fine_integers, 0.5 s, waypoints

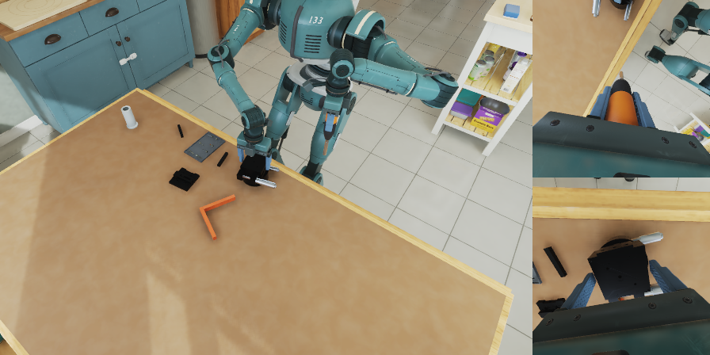R 480 84 78, 0 1 -100, -29 96 1, 95. L 350 291 294, 0 0 -100, -94 -35 0, 35. Base. Camera 1115 646 1019, -50 -40 -77, -63 78 0
48035,8353,7825,-4545,31033,93,9483,34975,29073,29448,-25744,17960,17,3543,0,0,0

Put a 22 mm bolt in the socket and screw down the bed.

48116,7781,11542,-3862,31109,99,8184,34967,29058,29566,-25742,17959,11,2567,-4,0,0
